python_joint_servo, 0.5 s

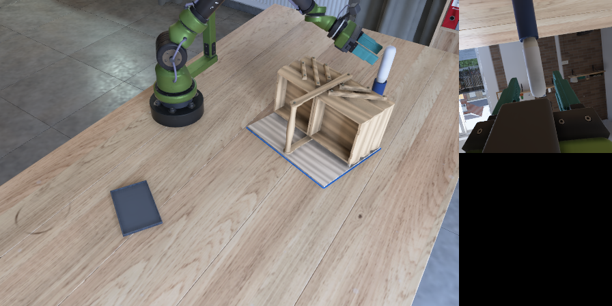R joints -44 38 14 96 -122 57 -69, 460 404 931, 91 15 -39, -16 99 0, 60. Camera 708 -728 1533, -41 59 -69, 82 57 1
arm.servo_j([-0.772, 0.660, 0.249, 1.672, -2.132, 0.989, -1.199])
arm.gripper.move(0.060)

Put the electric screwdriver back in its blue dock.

arm.servo_j([-0.759, 0.469, 0.317, 1.702, -1.945, 1.012, -1.421])
